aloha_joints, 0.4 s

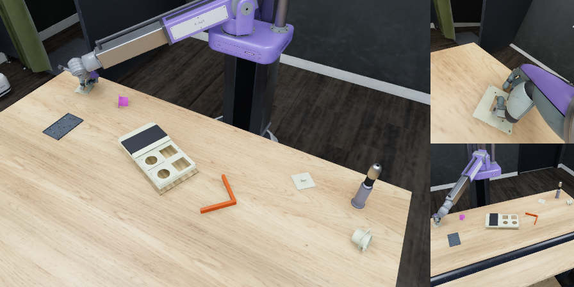R joints 44 74 284 -40 -84 134, 490 -613 6, 7 -28 -96, -96 -26 0, 7, tips 18 29 104, 18 66 105, 6 37 87, -8 31 78, -18 32 70. Torso joints 660. Base. Camera 1425 619 1021, -62 -33 -71, -48 88 1
[0.771, 1.298, 0.284, -0.699, -1.462, 2.337, 0.08, 0.018, 0.029, 0.104, 0.018, 0.066, 0.105, 0.006, 0.037, 0.087, -0.008, 0.031, 0.078, -0.018, 0.032, 0.070, 0.660, 0.000, 0.000, 0.000]

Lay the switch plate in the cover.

[0.771, 1.294, 0.286, -0.699, -1.459, 2.340, 0.08, 0.018, 0.029, 0.104, 0.018, 0.065, 0.105, 0.006, 0.036, 0.087, -0.008, 0.031, 0.078, -0.018, 0.032, 0.070, 0.660, 0.000, 0.000, 0.000]
